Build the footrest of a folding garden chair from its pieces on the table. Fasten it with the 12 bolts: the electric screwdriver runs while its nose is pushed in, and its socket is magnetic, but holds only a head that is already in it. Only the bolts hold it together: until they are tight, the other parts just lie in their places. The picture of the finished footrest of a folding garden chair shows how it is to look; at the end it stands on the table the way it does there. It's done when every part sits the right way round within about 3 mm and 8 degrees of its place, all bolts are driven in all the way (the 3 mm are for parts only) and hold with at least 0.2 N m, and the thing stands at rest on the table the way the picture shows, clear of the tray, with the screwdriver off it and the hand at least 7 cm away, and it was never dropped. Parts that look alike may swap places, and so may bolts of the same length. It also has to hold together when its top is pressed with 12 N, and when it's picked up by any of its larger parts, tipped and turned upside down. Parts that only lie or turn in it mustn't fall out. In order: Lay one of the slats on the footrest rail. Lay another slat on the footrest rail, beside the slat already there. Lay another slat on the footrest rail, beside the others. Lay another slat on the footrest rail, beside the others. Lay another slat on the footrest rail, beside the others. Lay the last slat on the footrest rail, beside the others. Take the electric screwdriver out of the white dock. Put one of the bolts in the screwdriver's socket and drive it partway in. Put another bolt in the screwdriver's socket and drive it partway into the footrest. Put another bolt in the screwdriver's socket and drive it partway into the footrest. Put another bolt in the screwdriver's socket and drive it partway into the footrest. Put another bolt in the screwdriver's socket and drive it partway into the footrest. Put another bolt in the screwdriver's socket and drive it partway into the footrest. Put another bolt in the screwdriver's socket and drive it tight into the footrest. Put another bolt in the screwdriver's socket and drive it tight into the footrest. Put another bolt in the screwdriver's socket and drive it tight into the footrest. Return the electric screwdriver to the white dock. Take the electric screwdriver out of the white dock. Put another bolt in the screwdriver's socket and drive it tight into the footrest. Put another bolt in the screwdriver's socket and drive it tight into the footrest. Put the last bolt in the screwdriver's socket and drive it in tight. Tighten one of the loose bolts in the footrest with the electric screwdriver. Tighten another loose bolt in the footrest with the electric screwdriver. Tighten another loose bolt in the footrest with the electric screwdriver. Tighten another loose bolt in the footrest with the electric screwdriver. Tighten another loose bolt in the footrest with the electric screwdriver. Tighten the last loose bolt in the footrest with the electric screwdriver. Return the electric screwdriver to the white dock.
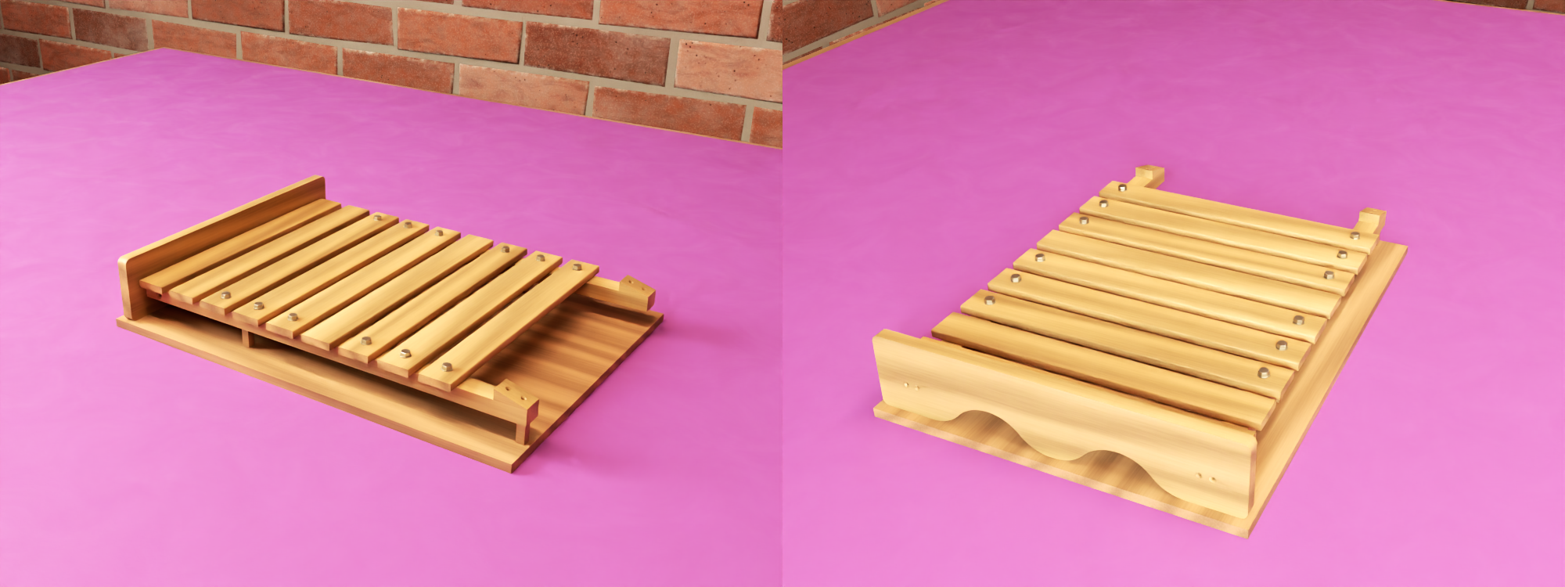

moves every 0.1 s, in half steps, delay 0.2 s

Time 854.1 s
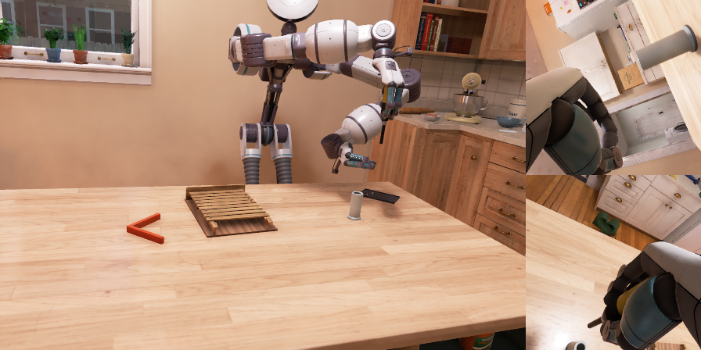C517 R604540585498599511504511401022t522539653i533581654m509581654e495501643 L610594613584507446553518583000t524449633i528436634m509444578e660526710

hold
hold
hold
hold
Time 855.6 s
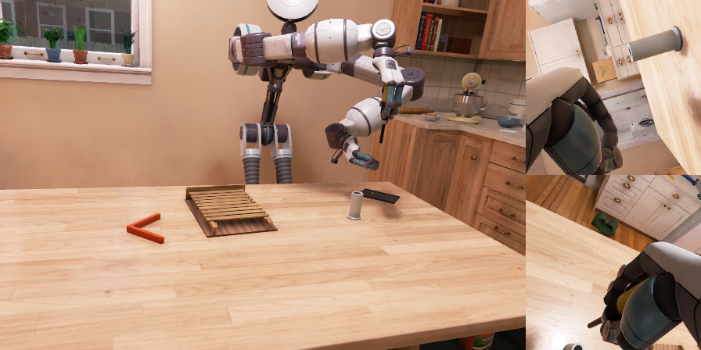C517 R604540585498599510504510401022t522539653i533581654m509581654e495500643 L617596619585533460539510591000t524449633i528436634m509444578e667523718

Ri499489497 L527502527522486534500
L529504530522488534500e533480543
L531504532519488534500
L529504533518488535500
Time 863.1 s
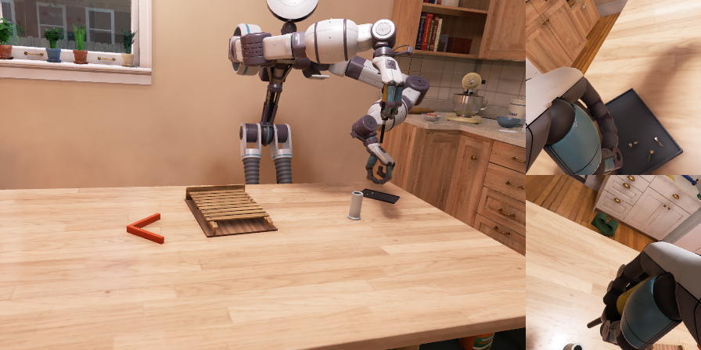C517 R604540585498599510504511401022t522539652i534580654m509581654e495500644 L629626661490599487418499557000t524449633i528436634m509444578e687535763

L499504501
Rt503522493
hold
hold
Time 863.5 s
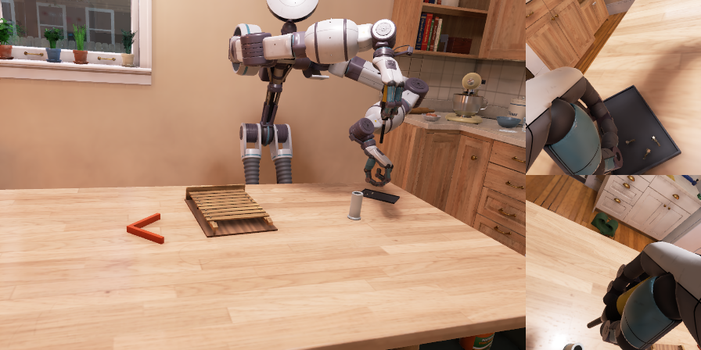C517 R604540585498599510504510401022t522539652i534580654m509581654e495500644 L628628661491599486417500555000t524449633i528436634m509444578e687537762

hold
hold
hold
hold
hold
Rt502522493
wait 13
Ri498489496
hold
Rt501522493m499488496
hold
hold
hold
hold
hold
hold
L499502499t500498499m500500501
L496506496500498500500t500501499i500498500m500501505
L492510491500496500500t500505500i499493501m500499509
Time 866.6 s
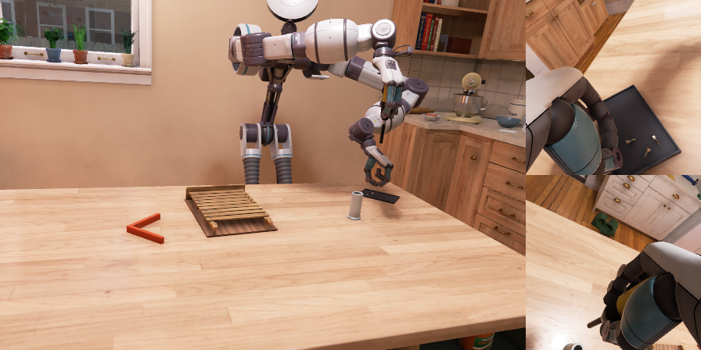C517 R604540585498599510504510401022t522538653i534580654m509581654e495500644 L628628661491599486417500555000t524449633i528436634m509444578e687537762

L488514484t500507501i499491502m499501512
L487516482500496500500i499493501m499501510
L488516484e489510475
L491512490m500500502
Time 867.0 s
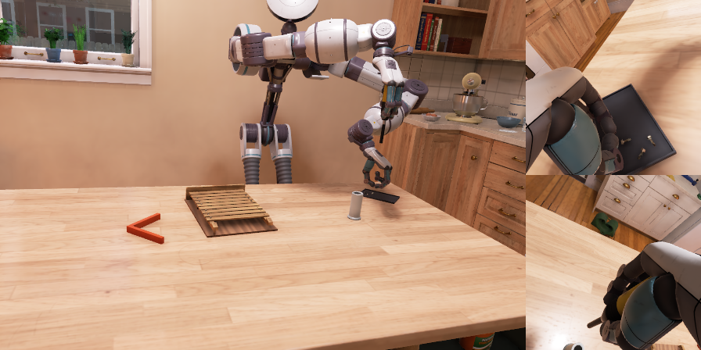C517 R604540585498599510504510401022t522538653i534580654m509581654e495500644 L627630659491599486416500554000t524454633i527428635m509445589e685539758

hold
L500502500
hold
hold
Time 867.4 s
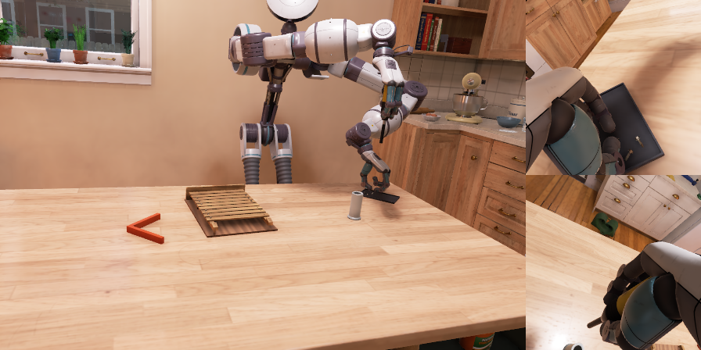C517 R604540585498599510504511401022t522538653i534580654m509581654e495500644 L625632657491599486415500553000t524457633i527426635m508446593e684540756

hold
Rm500488495
hold
L500502500
L500504500
L499508499
L499510499
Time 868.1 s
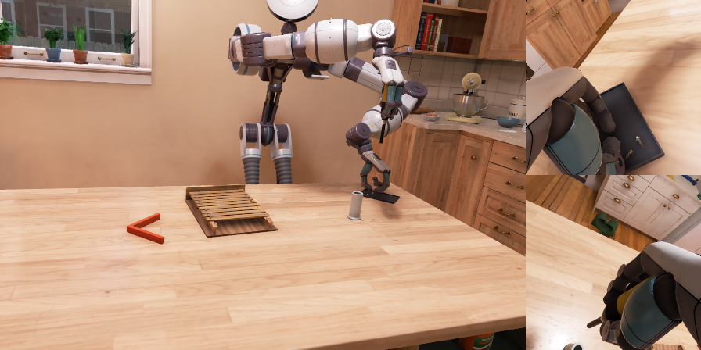C517 R604540585498599510504510401022t522538653i534580654m510581654e495500644 L625633657491599486415500553000t524457633i527426635m508446593e683540756

L499510501
L499510501
L500510500
L500508500
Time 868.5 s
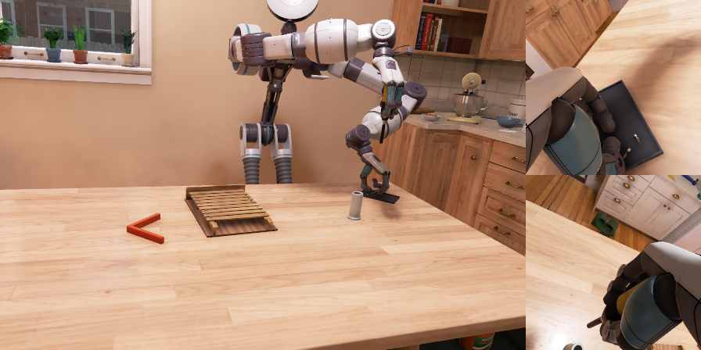C517 R604540585498599510504510401022t522538653i534580654m510581654e495500644 L625635657491599486415500553000t524457633i527426635m508446593e683541756

hold
L501504501
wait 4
Lt500501501
Lt500498500i500502500
Lt500496500i501505500
hold
Lt499497500i500505500
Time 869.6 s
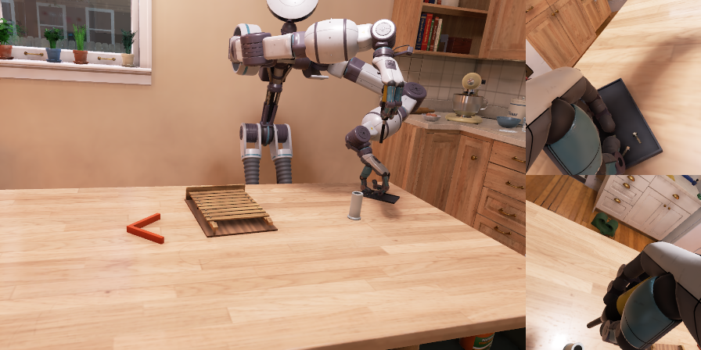C517 R604540585498599510504510401022t522538653i534580654m510581654e495500644 L625635657491599485415500553000t524456633i527427635m508446593e683542756

Lt500497501i500504501
hold
Lt500497500i500502500
Lt500500499i500502499
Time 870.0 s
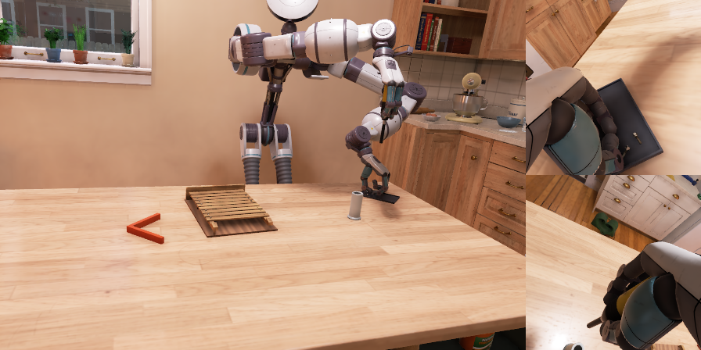C517 R604540585498599510504510401022t522538653i534580654m510581654e495500644 L625635656491599485415500553000t524451633i528433635m508446593e683542756

Lt500498498i501504498m500500497
Ri498489497 Lm500501496
L499502501
Lt500497499m500500496
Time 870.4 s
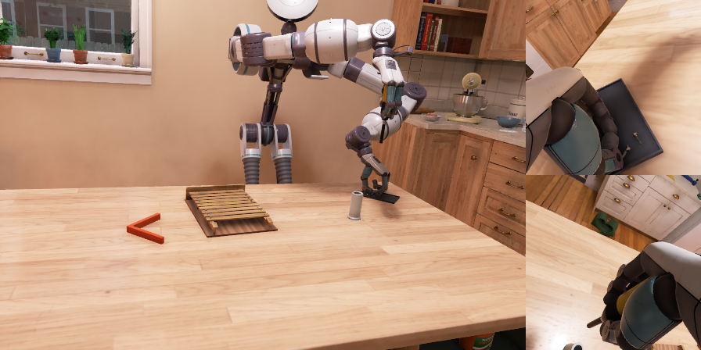C517 R604540585498599510504510401022t522538653i534580654m510581654e495500644 L625635656491599485415500553000t524451632i528434635m508445591e683542756

L499500501m500500496
L499494501m500500496
L499486501m500500496
L500482500t501497499
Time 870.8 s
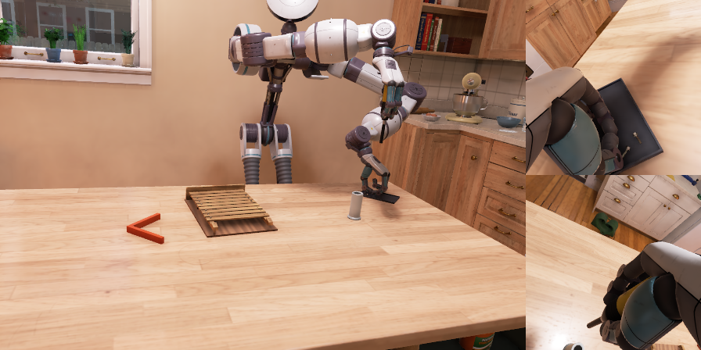C517 R604540585498599510504510401022t522538653i534580654m510581654e495500644 L625635657491599486415500553000t524451633i528434635m508446586e683542756

L500484500t501496498m500499497
L499490501m500499497
hold
L500500500m500499497
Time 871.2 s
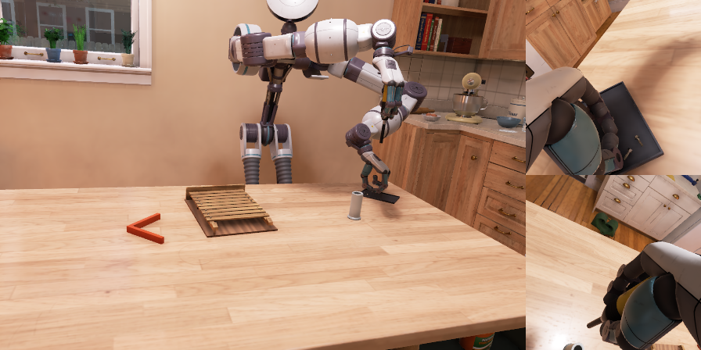C517 R604540585498599510504510401022t522538653i534580654m510581654e495500644 L625632657491599485415500553000t524451633i528434635m508445582e683541756

hold
hold
hold
hold
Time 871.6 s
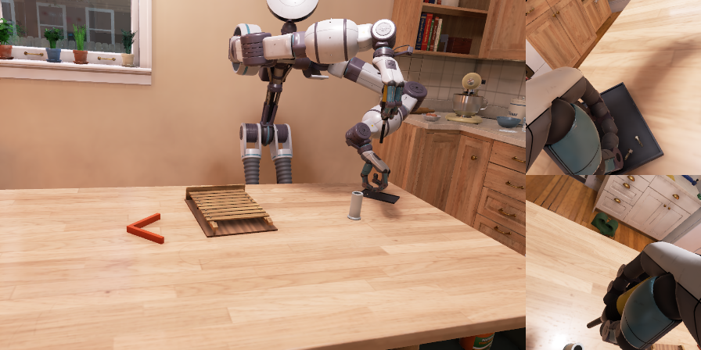C517 R604540585498599510504510401022t522538653i534580654m510581654e495500644 L625632657491599486415500553000t524451633i528434635m508444579e683541756

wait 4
L500498500e502494496
L500486497
L499474493499502499500
L498462489500510492500
L495462486501522483500
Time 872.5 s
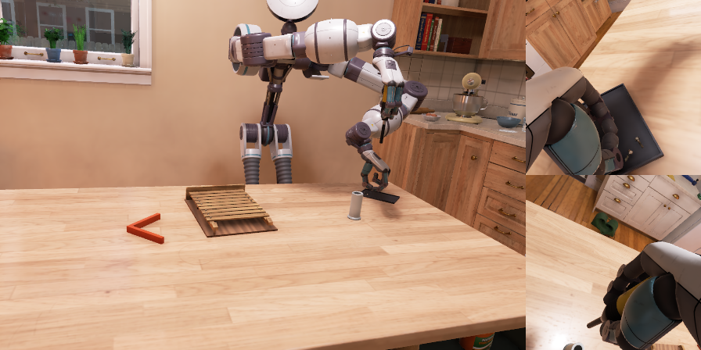C517 R604540585498599510504510401022t522538653i534580654m510581654e495500643 L625630656491599485415501553000t524451633i528434635m508444579e684539756

L493466483500528476500e500480479
L493472480500530473500
L491474481502530472500
L491474478502528472500
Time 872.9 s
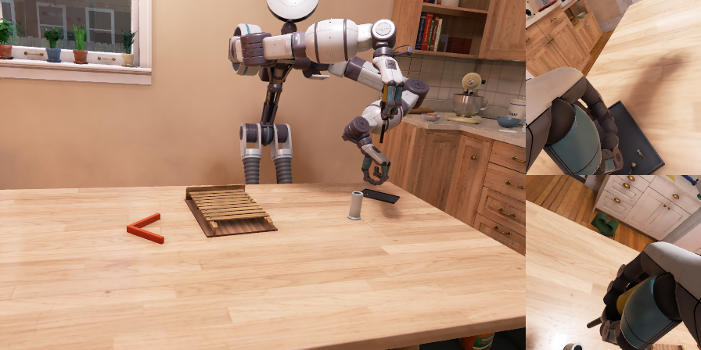C517 R604540585498599510504511401022t522538653i534580654m510581654e495500643 L624623653504599486426512567000t524451633i528434635m508444579e684536752

L490476477502528472500
L489476475502526472500
L489478475502526472500e491484468
L489478472500526470500
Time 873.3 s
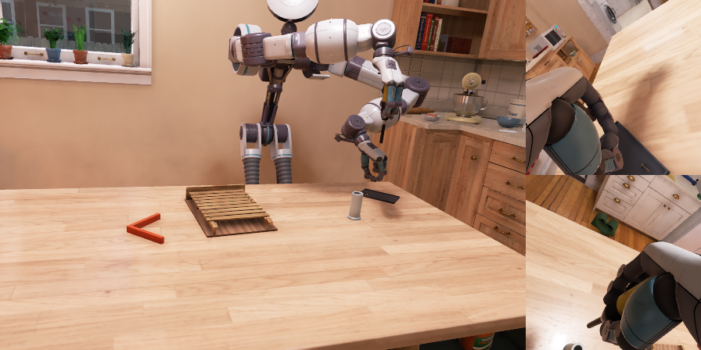C517 R604540585498599510504510401022t522538653i534580654m510581654e495500643 L623618648520597485445524580000t524451633i528434635m508444579e682534747

L490478471500526470500
R501498501 L489480470502524469500
R501486499 L491478468502524469500e488484462
R503474497 L489478467500524467500
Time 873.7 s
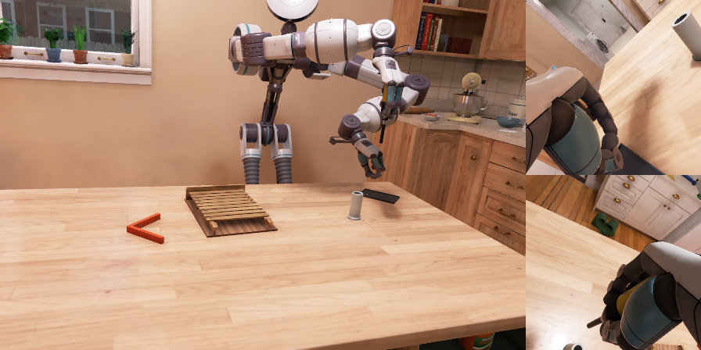C517 R604540585498599510504511401022t522538653i534580654m510581654e495500644 L622613642537591480466533588000t524451633i528434635m508444579e680531740

R503460497 L488480468500522467500
R508452500 L488480468500520467500e482484462
R512456511 L486482469499520466500
R516474524 L488482471499520466500
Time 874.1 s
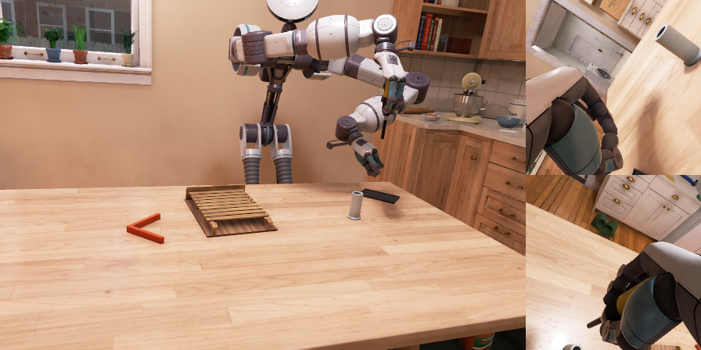C517 R605534584498599510504511401022t522538653i534580654m510581654e497497644 L620609635553580473488538592000t524451633i528434635m508444579e677528733

R515502532 L489488472501520465500
R513518536500500503500e503504500 L491482468501518465500e480482462
R511532536 L488486471501516465500
R509534535 L488486471499516463500
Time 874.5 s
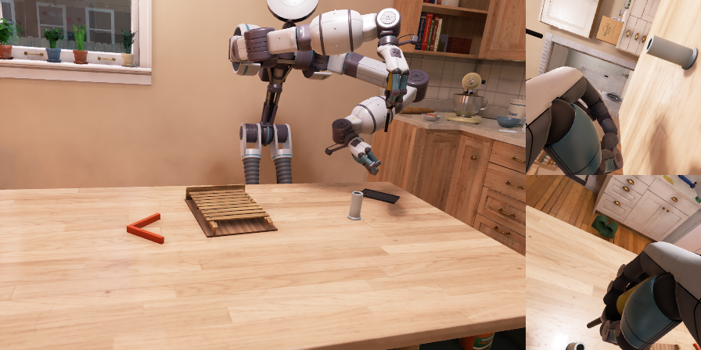C517 R608533590497599510504510401022t522538653i534580654m510581654e499496644 L618605629567565465510538592000t524451633i528434635m508444579e673525726

R507536532 L487488474499516463500t502496498e475486463
R508534530501500499500 L487488474499514463500
R508534530t501522493 L489488475499514463500
R507540532 L489490478499512463500t501496498
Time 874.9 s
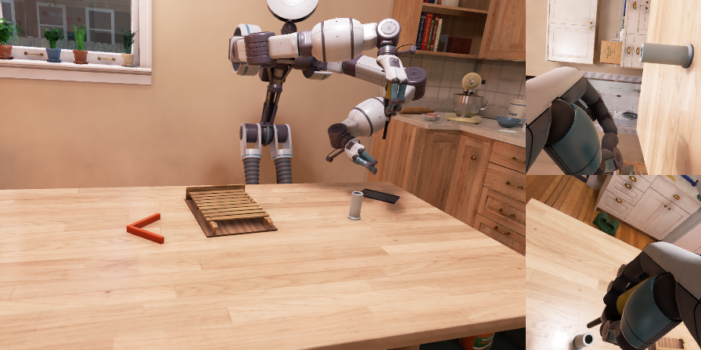C517 R610540597497599510504510401022t522538653i534580654m510581654e498500644 L616601622577546457530534589000t525451633i528434635m508444579e668523718

R506540534e496520498 L489490478498512462500i500503499e481510479
R508538533499500499500 L489490478497510463500e483518483
R507538532 L488490481497510463500e482520486
R507538532i498490497 L487484479497510463500t500497498e486522494
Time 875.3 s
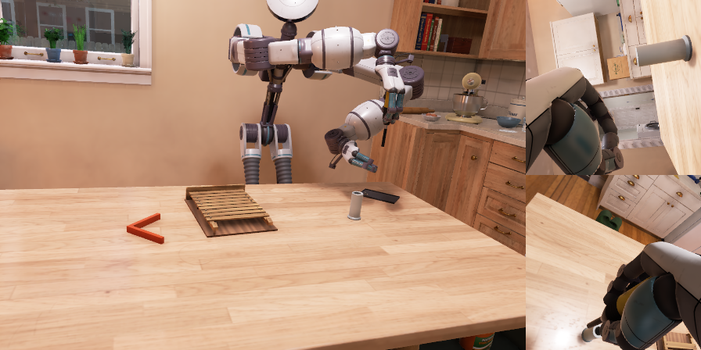C517 R611549603497599510504510401022t522538653i534580654m510581654e498505644 L614599618583525450545525586000t525451633i528434636m508444579e663524713

R507538532 L486484481497506473500
R507540532 L484486485498502486500
R505532527 L489486491499502496500
R503522521 Lt500496499
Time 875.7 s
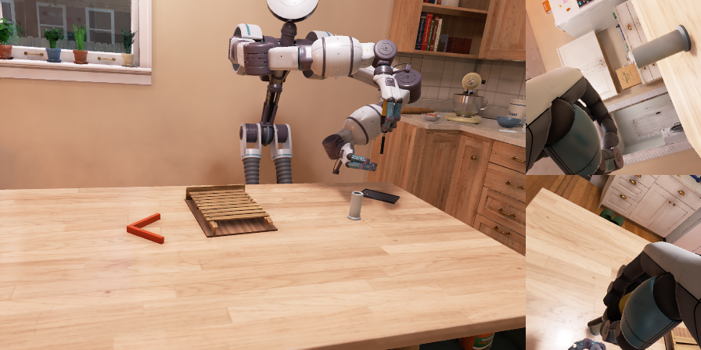C517 R613557609498599510504510401021t522539653i533579654m510581654e498510644 L611595614584507446552518583000t524451633i528434636m508444579e660527711

R501510513
hold
R500498500 Li501504498
Rt500522493
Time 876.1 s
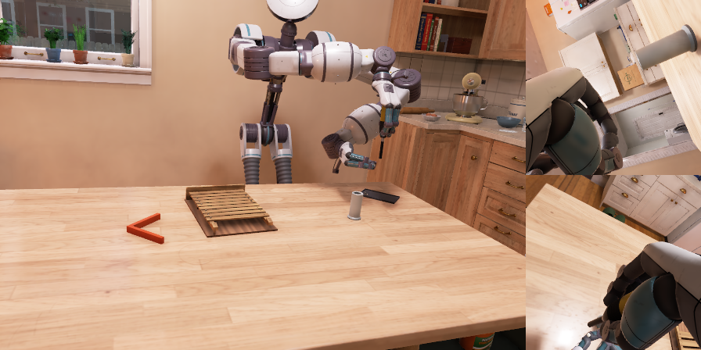C517 R613560612498599510504510401021t522539653i533579654m510581654e498512644 L611594613583507445553518583000t524450633i528434636m508444579e661526711

hold
hold
Ri499492498
hold
hold
